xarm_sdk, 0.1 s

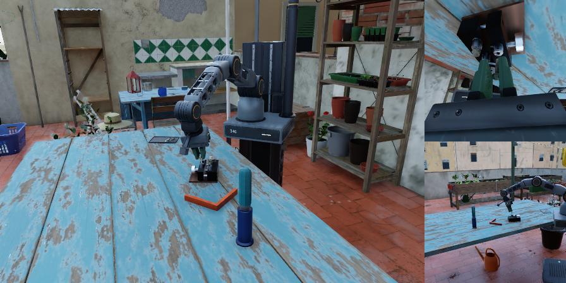R 604 -13 867, -33 4 -94, 25 -96 -13, 13. Base. Camera 1533 494 1277, -85 -42 -32, -43 90 -3
arm.set_servo_cartesian([604.0, -12.9, 867.3, -172.3, 18.1, 17.2])
arm.set_gripper_position(121)
base.move(0.0, 0.0, 0.0)

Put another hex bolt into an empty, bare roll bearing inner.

arm.set_servo_cartesian([603.5, -11.9, 859.2, -172.9, 18.4, 17.1])
arm.set_gripper_position(68)
